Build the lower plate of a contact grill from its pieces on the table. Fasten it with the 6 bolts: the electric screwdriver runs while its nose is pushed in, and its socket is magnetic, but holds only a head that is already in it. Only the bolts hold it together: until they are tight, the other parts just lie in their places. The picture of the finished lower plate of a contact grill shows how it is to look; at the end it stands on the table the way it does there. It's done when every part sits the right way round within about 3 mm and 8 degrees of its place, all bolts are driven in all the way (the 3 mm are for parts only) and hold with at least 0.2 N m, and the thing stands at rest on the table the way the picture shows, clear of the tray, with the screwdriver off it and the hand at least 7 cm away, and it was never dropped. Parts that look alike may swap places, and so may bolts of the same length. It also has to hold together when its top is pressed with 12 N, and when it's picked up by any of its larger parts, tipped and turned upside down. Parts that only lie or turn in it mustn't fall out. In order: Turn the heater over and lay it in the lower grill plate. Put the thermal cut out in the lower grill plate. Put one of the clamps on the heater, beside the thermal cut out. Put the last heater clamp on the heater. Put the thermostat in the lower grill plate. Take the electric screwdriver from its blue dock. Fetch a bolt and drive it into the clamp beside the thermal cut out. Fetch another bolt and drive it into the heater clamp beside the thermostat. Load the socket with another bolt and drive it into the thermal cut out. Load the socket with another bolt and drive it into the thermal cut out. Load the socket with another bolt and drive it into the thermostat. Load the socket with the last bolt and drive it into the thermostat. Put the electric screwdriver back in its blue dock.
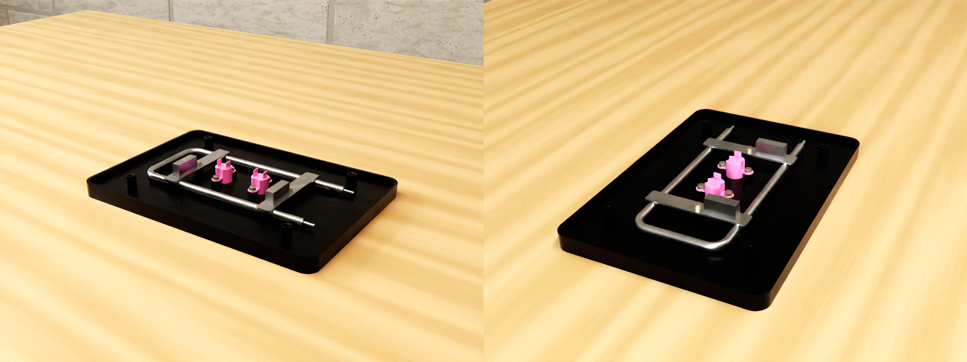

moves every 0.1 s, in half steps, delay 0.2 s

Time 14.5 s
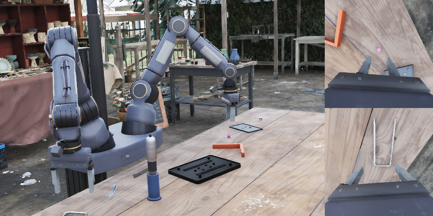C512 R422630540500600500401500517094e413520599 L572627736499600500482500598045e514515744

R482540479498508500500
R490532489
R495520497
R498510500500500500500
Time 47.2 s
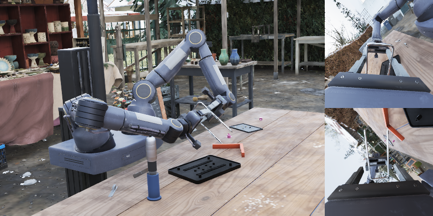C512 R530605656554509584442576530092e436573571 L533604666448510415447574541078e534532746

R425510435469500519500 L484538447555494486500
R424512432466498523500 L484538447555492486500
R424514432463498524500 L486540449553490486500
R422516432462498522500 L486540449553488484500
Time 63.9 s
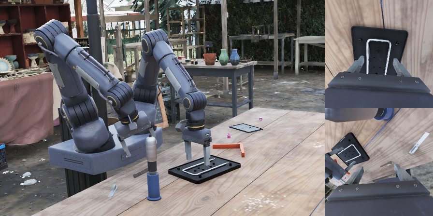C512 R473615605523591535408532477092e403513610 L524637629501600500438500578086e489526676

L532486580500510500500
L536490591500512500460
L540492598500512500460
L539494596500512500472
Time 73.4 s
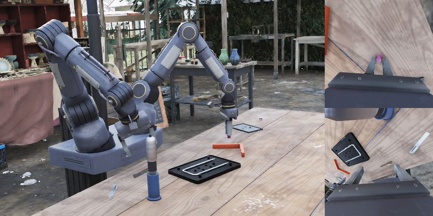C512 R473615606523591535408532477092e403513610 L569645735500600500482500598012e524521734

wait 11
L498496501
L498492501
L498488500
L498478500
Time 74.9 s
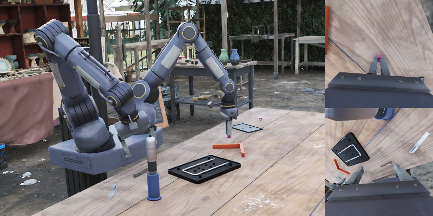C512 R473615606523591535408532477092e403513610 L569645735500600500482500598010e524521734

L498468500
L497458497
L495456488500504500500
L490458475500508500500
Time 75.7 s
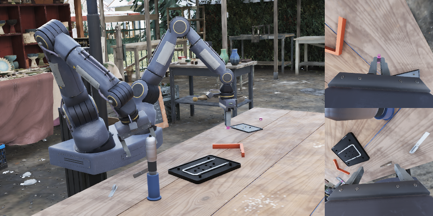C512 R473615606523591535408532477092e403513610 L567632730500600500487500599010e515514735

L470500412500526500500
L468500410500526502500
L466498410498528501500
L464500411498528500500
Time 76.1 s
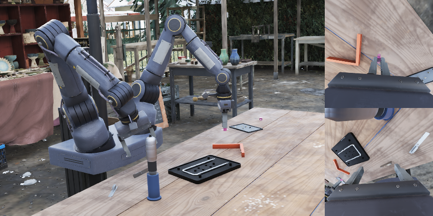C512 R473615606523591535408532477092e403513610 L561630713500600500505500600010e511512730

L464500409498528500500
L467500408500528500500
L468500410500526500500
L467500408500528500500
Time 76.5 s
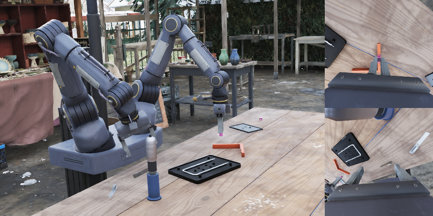C512 R473615606523591535408532477092e403513610 L553630693500600500526500597010e510512722

L466498410498528500500
L466498410498528500500
L467500414498526501500
L468502412500526502500
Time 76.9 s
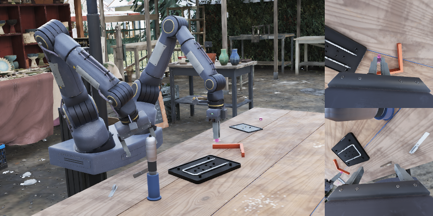C512 R473615606523591535408532477092e403513610 L546630673500600500545500589010e509514712

L466502410500528500500
L466500411498528500500
L467502414498526500500
L473510425498522500500
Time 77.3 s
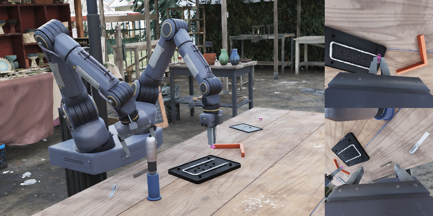C512 R473615606523591535408532477092e403513610 L538631652499600500564500577010e508518699

L477516441498518500500
L484522457498514500500
L490524473500508500500
L495524486500504500500
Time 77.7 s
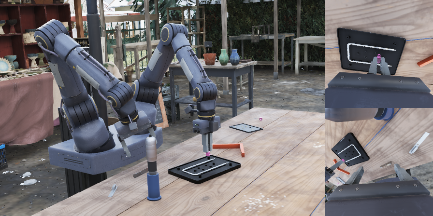C512 R473615605523591535408532477092e403513610 L532634636499600500575501566010e508523690

L497522495
L500516502
L499510504
L501504502
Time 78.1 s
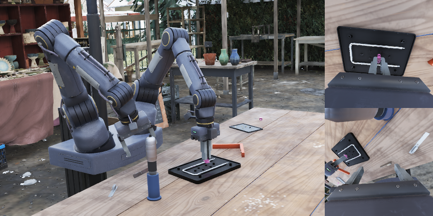C512 R473615606523591535408532477092e403513610 L531639633499600500577500564010e509526686

L501502502
hold
hold
hold
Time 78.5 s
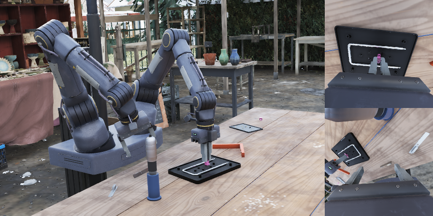C512 R473615606523591535408532477092e403513610 L531640633499600500577500564010e509527686

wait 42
L500500502
L499502504
L499504504
L499504504500502500500
L501504504
L501504504
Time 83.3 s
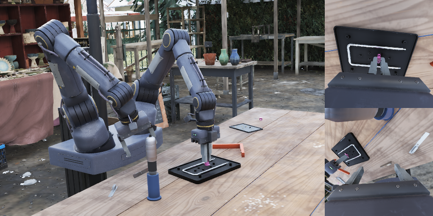C512 R473615606523591535408532477092e403513610 L531641634499600500577500564010e509527686

L501502504
L501500504
L502500507
L504500507
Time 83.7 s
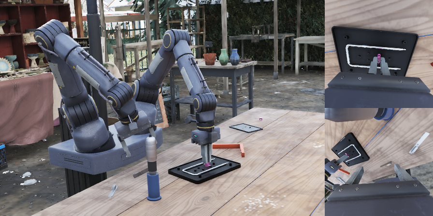C512 R473615606523591535408532477092e403513610 L532642634499600500578500563010e510527686

hold
L502498507
hold
hold
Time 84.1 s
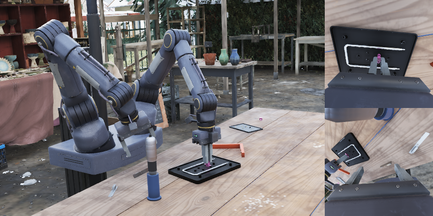C512 R473615605523591535408532477092e403513610 L532642635499600500578501563010e510527686

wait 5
L499500504
L499502504
L499504504
L498504501
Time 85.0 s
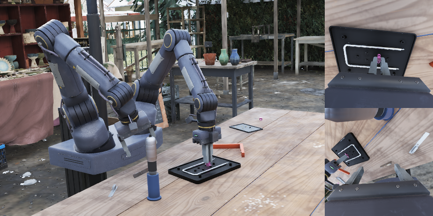C512 R473615606523591535408532477092e403513610 L533642635500600500578501563010e510527686

L498504501
L500498502
hold
hold
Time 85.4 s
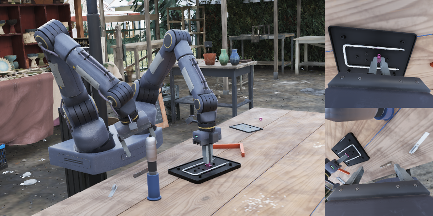C512 R473615606523591535408532477092e403513610 L533643635499600500578500563010e510528686

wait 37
L497500503500500500515
L497500503500500500509
hold
hold
L500498502
hold
L500496500
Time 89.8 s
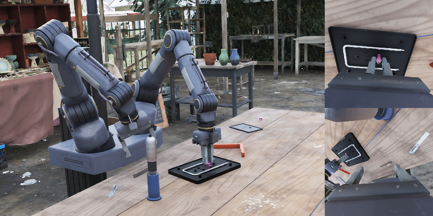C512 R473615606523591535408532477092e403513610 L533643635499600500578500563019e510528686

L500492502
L500484502
L500474502
L500466500
L500464502
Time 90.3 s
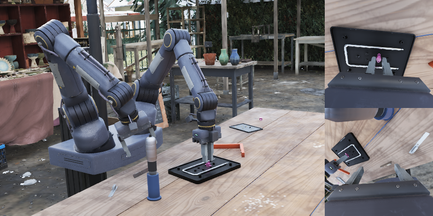C512 R473615606523591535408532477092e403513610 L533640635499600500578500563019e510527687

L500466502
L500474502
L500484502
hold
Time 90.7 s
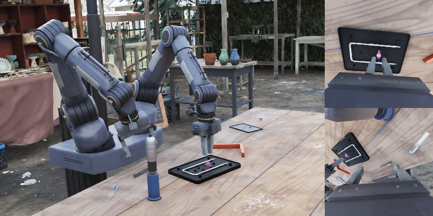C512 R473615606523591535408532477092e403513610 L533633635499600500578500563019e509524690

hold
hold
L499498504
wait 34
R499498504498498500460
R499500506497494497460 L502496509
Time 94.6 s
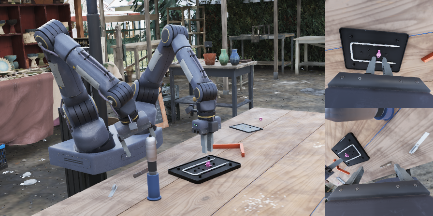C512 R473615606523591535408532477092e403513610 L533632635499600500578500563019e508523691

R498502510493488494460 L504494517
R496506516488476491500 L509490531
R497510522482466488500 L512484542
R498514526475454486460 L519478556
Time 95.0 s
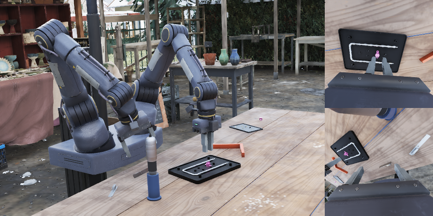C512 R473616607524591533411534469086e402513611 L533631637499600500578500563019e508522692

R494516532471444485460 L523474567
R493518535469438484464 L525474576
R493518537467434484500 L526472580
R493516535468434486500 L526472580
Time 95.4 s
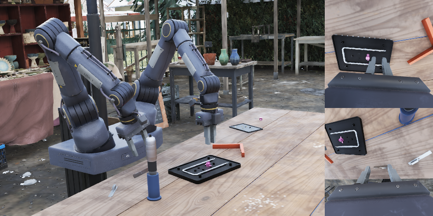C512 R472619613523594524433533434043e402512613 L538627650499600500578501563019e509518701

R493516535468434488500 L526472580
R492518535467432490500 L526472578
R492518535466432494500 L522474571
R493518535468434496500 L517478558
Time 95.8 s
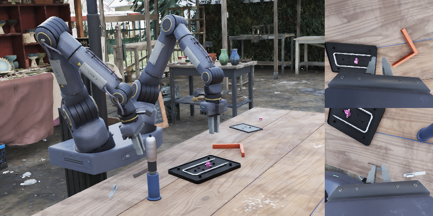C512 R471623620523597512477517404016e402511615 L544621667499600500578501563019e509513715

R493518535467432498500 L513484546
R492516533469434501500 L509488531
R492518533469434501500 L506492518
R494520532470438503500e554510482 L502496509
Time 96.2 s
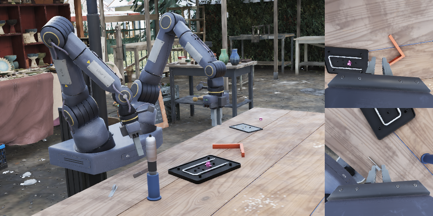C512 R469628629521598498533491406016e408511614 L548617679499600500578501563019e507510726

R495522530472444506500
R497524522478454505500
R500526516485464504500
R502528509489476503500
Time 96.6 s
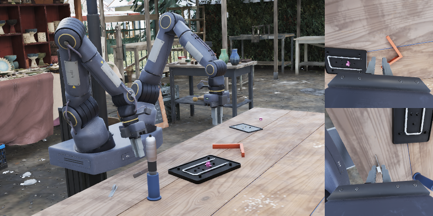C512 R468632634521597489566477428016e418513611 L549616680499600500578501563019e507510727

R501526502493488502500
R502518500
R500512500
R500506500
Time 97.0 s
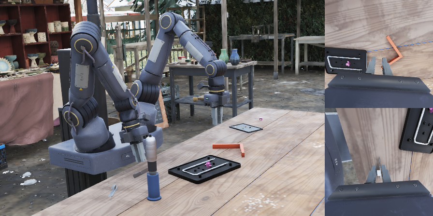C512 R469639636521597485577475441016e432517607 L549616680499600500578501563019e507510727

hold
R500500500
hold
hold
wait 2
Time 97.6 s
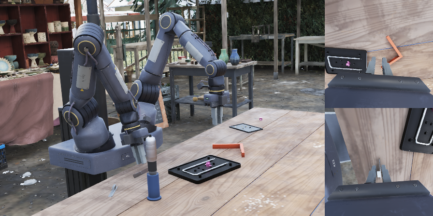C512 R469640636521597485577475441016e434518607 L549616680499600500578501563019e507510727

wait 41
R498502500
R500504500
R500508498
R503510497
R503512497
R503514497
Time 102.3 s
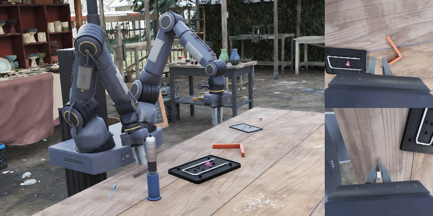C512 R469641635521597485577475441016e436519606 L549616680499600500578501563019e507510727

R502516499
R502514499
R500512498
R500510498
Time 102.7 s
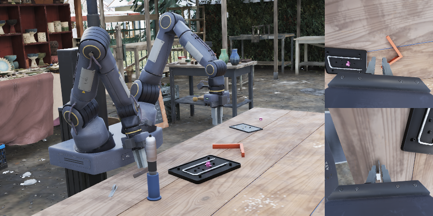C512 R470644635521597485577475441016e440522604 L549616680499600500578501563019e507510727

R500508498
R502506499
R500504500
R500502502
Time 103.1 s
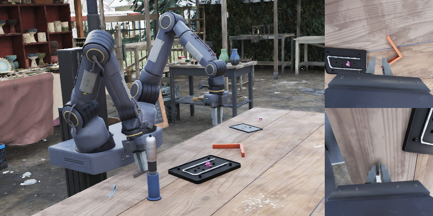C512 R471646634521597485576475441016e442524603 L549616680499600500578501563019e507510727

hold
hold
R498498500500500498485
hold
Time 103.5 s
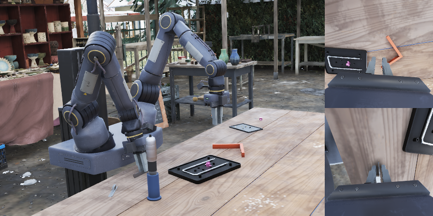C512 R471647634521597485577475441016e443525602 L549616680499600500578501563019e507510727

R498500501
hold
hold
hold
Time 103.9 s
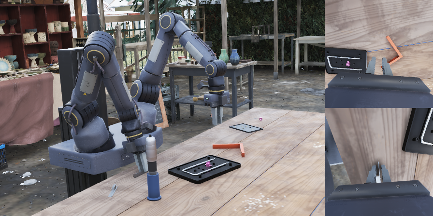C512 R471647634521597485576474441009e443525602 L548616680499600500578501563019e507510727

hold
hold
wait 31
R498496501 L496496499498498500504
R498492501 L494494499494494499500
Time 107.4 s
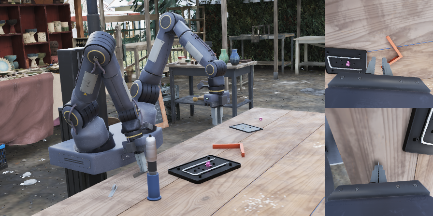C512 R471647634521597485576474441000e443525602 L549616680499600500578501563019e507510727

R497484503 L489488495488490497500
R495474505 L485484492480486497500
R497462505 L478476489470480497500
R502452507502502500500 L473468485461472499500
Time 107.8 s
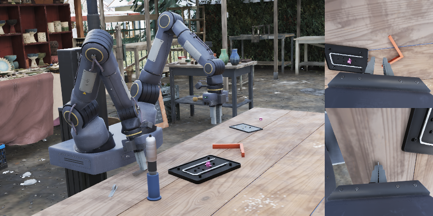C512 R471645634521597485576474441000e441523603 L547615679501600494574504567023e505510729

R516448510509506498500 L469462482454468501500
R534450514518512494500 L469462482452468503500
R553456521526518494500 L470464480453470505500
R572462528534524494500 L472470479457474506500
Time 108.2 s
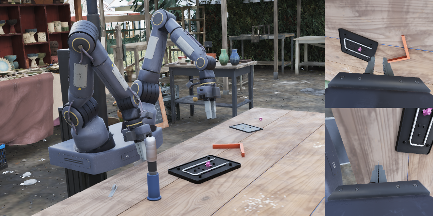C512 R473635636522597489574476438000e429516608 L542608675505594466559525577023e498507742

R585470533541528493500 L479482476466480506500
R590472534545530494500e522534452 L483494477474486506500
R596470536548530495500 L489504479480490505500
R595470533548530497500 L495512480489494503500
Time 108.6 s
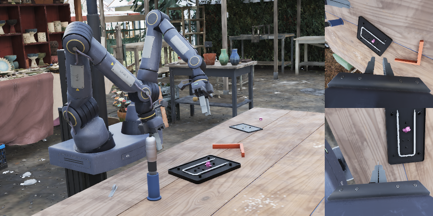C512 R492626643527595513558495418000e426519603 L536603670509579440542552575023e491507752

R594470535548530499500 L500514484
R596470536549528502500 L498510489
R596468536550526504500 L498506493
R595468533550526508500 L499502498
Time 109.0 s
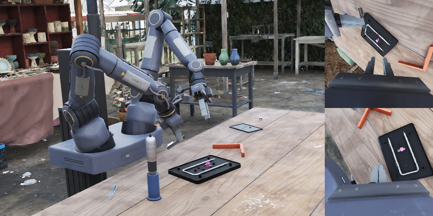C512 R513620650534585540539526411000e435530592 L536606666510577436539556573023e494507749

R595466533551524510500 L500500500
R591468532549522510500
R580470528543520510500
R566474524537514509500e544566490
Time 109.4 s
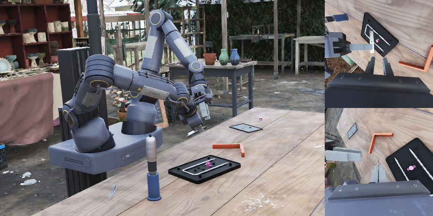C512 R532613655537571560523556420000e444543586 L536606666510577436539556573023e495507749

R547478518527510507500
R530486511519508505500
R517490508510504502500
hold
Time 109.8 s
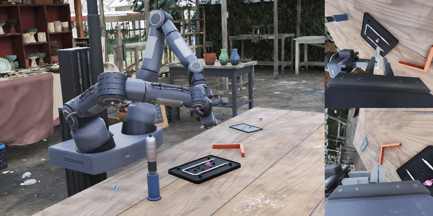C512 R546608660539557572510576435000e454557584 L536606666510577436539556573023e495508749

hold
hold
hold
hold
hold
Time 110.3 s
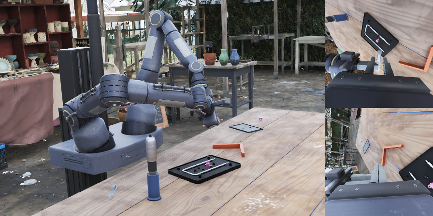C512 R546608660540556573510577436000e455557584 L536606666509577436539556573023e495508749

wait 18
L498500500
L499502498
L499504496502498499500
L497506495
L498508493
L500510492502498500500
